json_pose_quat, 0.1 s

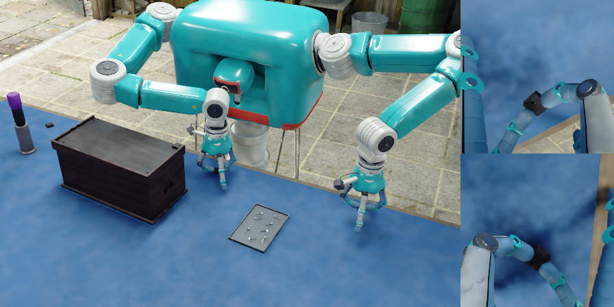R 283 25 9, 0 0 -100, -62 79 0, 14, tips 0 -14 111, 88 0 115, 0 13 111, -87 0 115. L 298 436 35, 0 0 -100, 14 -99 0, 14, tips 0 14 111, 84 0 118, 0 -13 111, -75 0 122. Base. Camera 1286 546 837, -75 -36 -56, -43 90 0
{"right": {"position": [0.283, 0.025, 0.009], "rotation": [0.000, 0.328, -0.945, 0.000], "gripper": 0.014, "thumb": [0.000, -0.014, 0.111], "index": [0.088, 0.000, 0.115], "middle": [0.000, 0.013, 0.111], "ring": [-0.087, 0.000, 0.115]}, "left": {"position": [0.298, 0.436, 0.035], "rotation": [0.002, 0.997, 0.071, -0.002], "gripper": 0.014, "thumb": [0.000, 0.014, 0.111], "index": [0.084, 0.000, 0.118], "middle": [0.000, -0.013, 0.111], "ring": [-0.075, 0.000, 0.122]}, "base": [0.000, 0.000, 0.000]}

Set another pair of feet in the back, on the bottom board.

{"right": {"position": [0.283, 0.026, 0.019], "rotation": [0.001, 0.328, -0.945, 0.000], "gripper": 0.000, "thumb": [0.000, -0.006, 0.105], "index": [0.082, 0.000, 0.119], "middle": [0.000, 0.000, 0.101], "ring": [-0.081, 0.000, 0.119]}, "left": {"gripper": 0.000, "thumb": [0.000, 0.006, 0.105], "middle": [0.000, 0.000, 0.101]}}
